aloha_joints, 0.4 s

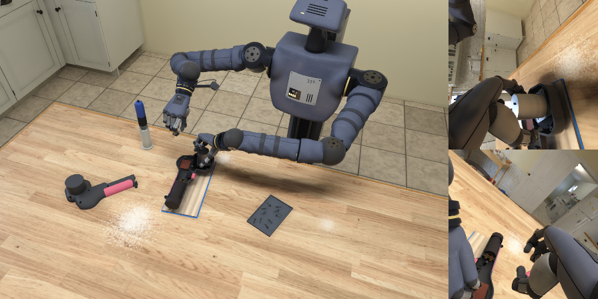R joints 42 73 -22 126 60 -69 35, 521 -310 198, 30 4 -95, 94 16 30, 14, tips 17 26 106, 17 68 108, 6 43 74, -10 41 66, -21 39 60. L joints 79 -3 -86 72 106 -48 -86, 478 -256 70, 37 -45 -81, 75 66 -2, 64, tips 15 -7 124, 24 -86 125, 6 -86 126, -10 -40 66, -21 -39 60. Torso joints 551. Base. Camera 1252 250 1016, -63 -33 -70, -47 88 0
[1.387, -0.059, -1.499, 1.261, 1.851, -0.831, -1.504, 0.67, 0.015, -0.007, 0.124, 0.024, -0.086, 0.125, 0.006, -0.086, 0.126, -0.010, -0.040, 0.066, -0.021, -0.039, 0.060, 0.729, 1.266, -0.391, 2.198, 1.043, -1.200, 0.603, 0.15, 0.017, 0.026, 0.106, 0.017, 0.068, 0.108, 0.006, 0.043, 0.074, -0.010, 0.041, 0.066, -0.021, 0.039, 0.060, 0.551, 0.000, 0.000, 0.000]

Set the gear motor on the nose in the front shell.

[1.450, -0.040, -1.502, 1.303, 1.886, -0.835, -1.464, 0.67, 0.015, -0.007, 0.124, 0.024, -0.087, 0.125, 0.006, -0.086, 0.126, -0.010, -0.040, 0.066, -0.021, -0.039, 0.059, 0.771, 1.273, -0.419, 2.194, 1.059, -1.205, 0.605, 0.15, 0.017, 0.026, 0.106, 0.017, 0.068, 0.108, 0.006, 0.043, 0.074, -0.010, 0.041, 0.066, -0.021, 0.039, 0.060, 0.545, 0.000, 0.000, 0.000]
